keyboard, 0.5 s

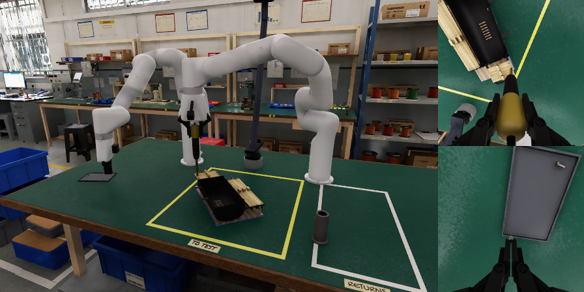R -528 470 1157, -3 100 -1, -8 0 100, 2. L -102 268 1047, 0 100 -1, -100 0 5, 34. Camera 530, -1 30 95, 100 2 0

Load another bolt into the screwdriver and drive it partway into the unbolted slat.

R> d43 r3 s2 k4 q39 j8 x2 L> x34
